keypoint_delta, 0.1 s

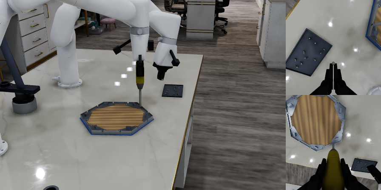R -19 435 1291, -1 100 -1, -2 1 100, 34. L 78 524 1469, -20 97 -13, -85 -24 -46, 2. Camera 620, -1 39 92, 100 2 0

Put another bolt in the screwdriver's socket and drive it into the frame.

R499504500501501533502501465 L456510530500482445495482432
